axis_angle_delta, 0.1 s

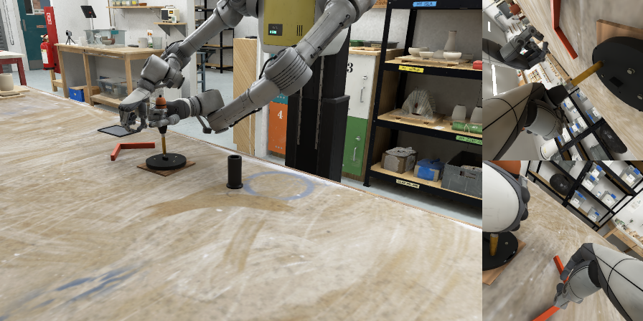R 585 -290 74, 0 0 -100, 100 -3 0, 0, tips 18 39 123, 19 63 124, 7 47 80, -11 44 71. L 643 -104 145, 91 41 -6, -41 91 5, 0, tips 22 -64 115, 22 -41 73, 6 -40 72, -10 -37 66. Base. Camera 1307 857 457, -69 -63 -35, -67 74 1

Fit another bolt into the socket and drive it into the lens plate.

right position: 0.0 0.0 0.0; gripper: 0.0; thumb: 0.0 0.0 0.0; index: 0.0 0.0 0.0; middle: 0.0 0.0 0.1; ring: 0.0 0.0 -0.1
left position: 0.1 -0.1 0.0; rotation: -0.68 0.74 -0.01 0.3; thumb: 0.2 -0.7 -0.5; index: 0.1 -0.8 -1.2; middle: 0.0 -1.0 -0.8; ring: -0.1 -0.8 -0.7
base: 0.0 0.0 0.0
